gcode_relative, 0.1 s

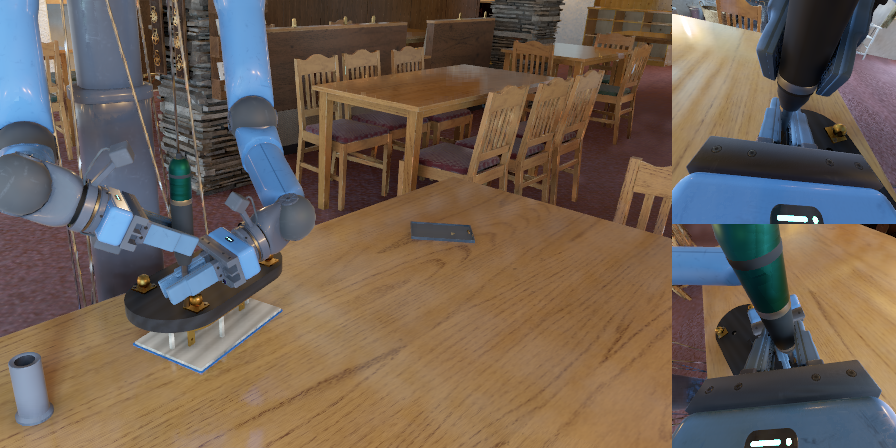R 526 -106 215, 12 87 -48, 99 -15 -2, 30. L 526 -126 139, 6 -96 -29, -100 -7 2, 14. Base. Camera 1292 -403 573, -74 55 -38, 58 81 3

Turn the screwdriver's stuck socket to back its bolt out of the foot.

T1 G91 G1 X-0.4 Y-0.4 Z0.0 A0.2 B-0.2 C-0.2 S0.0
T2 G91 G1 X-0.1 Y-1.3 Z0.1 A0.3 B-0.1 C0.6 S0.0
